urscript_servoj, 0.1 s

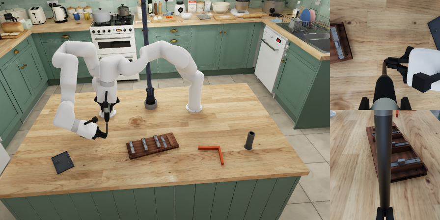R joints -28 10 5 138 53 73 -148, 422 -292 111, -1 85 -53, 100 0 -2, 2. L joints 53 34 4 60 3 77 59, 423 -230 311, 2 -18 -98, 6 -98 19, 34. Camera 1444 44 1028, -80 4 -60, 7 100 -3
servoj([-0.4898, 0.1809, 0.0955, 2.4025, 0.9286, 1.2806, -2.5764]) # right
rq_move(249) # right
servoj([0.9230, 0.5866, 0.0683, 1.0422, 0.0510, 1.3511, 1.0277]) # left
rq_move(157) # left

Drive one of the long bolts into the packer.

rq_move(255) # right
servoj([0.9427, 0.5848, 0.0399, 1.0416, 0.0603, 1.3516, 1.2020]) # left
rq_move(255) # left
